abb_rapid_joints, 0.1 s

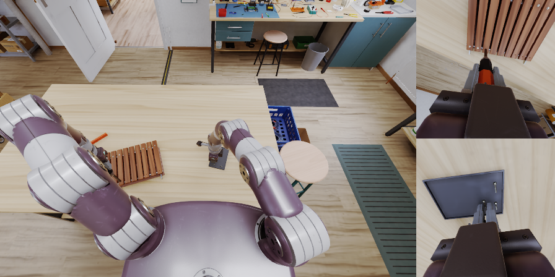R joints -22 83 14 58 1 24 119, 482 -19 780, -1 1 -100, -99 16 1, 9. L joints 47 33 36 85 0 25 -28, 333 479 978, -1 -1 -100, 33 -94 0, 31. Torso joints 851. Base. Camera 14 5 1714, 55 1 -83, 2 -100 0
T_ROB_R: MoveAbsJ [-21.5,83.2,14.5,58.3,1.2,23.9,119.3], vmax, fine, tool0;
T_ROB_R: g_MoveTo 8.6;
T_ROB_L: MoveAbsJ [47.3,33.3,35.6,85.3,0.2,25.3,-27.9], vmax, fine, tool0;
T_ROB_L: g_MoveTo 30.7;
Set_torso [851.0];
Set_base [0.0,0.0,0.0];

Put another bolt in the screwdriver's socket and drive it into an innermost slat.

T_ROB_R: MoveAbsJ [-21.5,84.0,14.5,57.7,1.3,23.4,119.1], vmax, fine, tool0;
T_ROB_R: g_MoveTo 9.3;
T_ROB_L: MoveAbsJ [47.1,33.3,35.5,85.3,0.2,25.7,-27.7], vmax, fine, tool0;
T_ROB_L: g_MoveTo 0.0;
Set_base [-0.1,-0.1,0.0];
